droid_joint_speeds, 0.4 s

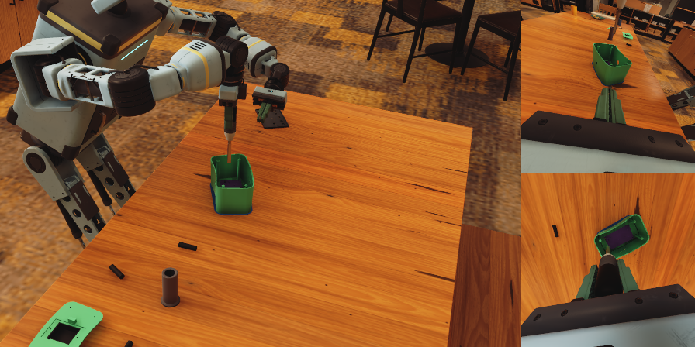R joints 128 28 -91 95 -78 93 -126, 503 -109 1055, 1 1 -100, -23 97 1, 34. L joints 82 59 -77 88 150 -58 83, 499 213 902, 1 -94 -35, -100 -1 -1, 2. Torso joints 430. Base. Camera 1042 -1597 1923, -24 80 -55, 95 32 6

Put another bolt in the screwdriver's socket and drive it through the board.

[0.05, -0.54, -0.01, -0.35, 0.07, -0.03, 0.19, 1.00, -0.23, -0.15, 0.28, 0.06, -0.13, 0.09, 0.12, 1.00, -0.001, 0.000, 0.000, 0.000]
